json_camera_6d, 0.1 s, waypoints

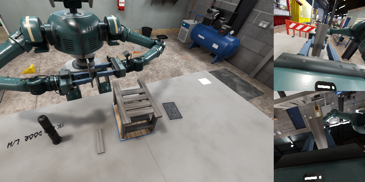R -230 -67 621, 91 -22 36, -41 -66 63, 37. L -183 -98 620, -91 21 -37, -41 -66 63, 52. Base. Camera 735, 10 -72 -69
{"right": {"position": [-0.230, -0.067, 0.621], "rotation": [-0.101, 0.717, 0.690, -0.413, -0.661, 0.626], "gripper": 0.037}, "left": {"position": [-0.183, -0.098, 0.620], "rotation": [0.106, -0.722, -0.683, -0.411, -0.658, 0.631], "gripper": 0.052}, "base": [0.000, 0.000, 0.000]}

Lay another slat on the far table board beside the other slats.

{"right": {"position": [-0.230, -0.067, 0.621], "rotation": [-0.101, 0.717, 0.690, -0.413, -0.661, 0.627], "gripper": 0.031}, "left": {"position": [-0.209, -0.091, 0.609], "rotation": [0.115, -0.718, -0.686, -0.405, -0.665, 0.628], "gripper": 0.052}, "base": [0.001, 0.000, 0.000]}
